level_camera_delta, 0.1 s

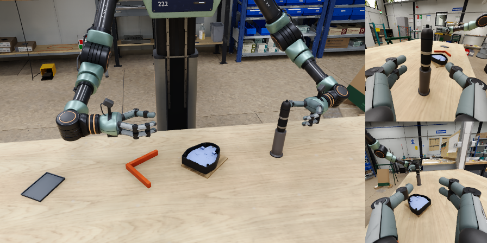R -94 499 818, 99 -1 10, 10 0 -99, 52, tips 0 -35 145, 12 34 147, -12 34 147. L 400 569 980, -84 4 -55, -55 -1 84, 80, tips 0 49 145, 12 -48 147, -12 -48 147. Base. Camera 720, 0 52 85, 100 0 0

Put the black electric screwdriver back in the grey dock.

done
